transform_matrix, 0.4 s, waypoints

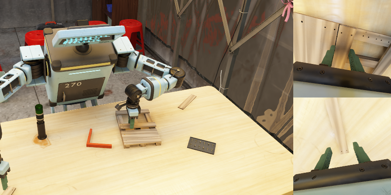R 620 -491 101, 0 -1 -100, -58 -81 1, 58. L 361 206 54, 0 0 -100, -98 20 0, 38. Base. Camera 1660 -401 1150, -75 40 -54, 42 90 9
right matrix: 0.811 -0.585 -0.003 0.620 -0.585 -0.811 -0.007 -0.491 0.001 0.007 -1.000 0.101; gripper: 0.058
left matrix: -0.202 -0.979 0.001 0.361 -0.979 0.202 -0.002 0.206 0.002 -0.002 -1.000 0.054; gripper: 0.038
base: 0.000 0.000 0.000

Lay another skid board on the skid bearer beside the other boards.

left matrix: -0.202 -0.979 0.001 0.362 -0.979 0.202 -0.002 0.206 0.002 -0.001 -1.000 0.041; gripper: 0.000
